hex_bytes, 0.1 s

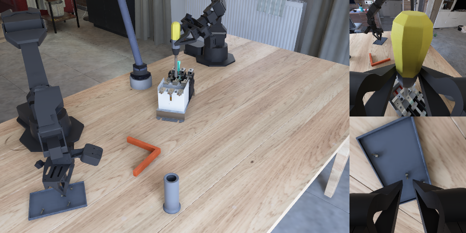R -304 631 624, -2 100 2, -3 -2 100, 17. L -1 394 1108, -78 49 -40, -46 0 89, 30. Camera 664, 0 54 84, 100 1 0

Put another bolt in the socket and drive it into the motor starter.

800800800800800800B12800800800800800800B55
